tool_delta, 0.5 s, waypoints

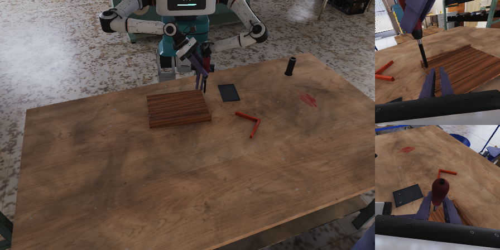R 95 723 1095, 65 70 -31, -43 0 -90, 29. L 65 845 1139, -17 34 -93, -98 0 18, 13. Base. Camera 1693, 0 70 71, 100 0 0

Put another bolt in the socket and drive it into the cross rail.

R481498519500500500472 L466525505499477500490 B500500500
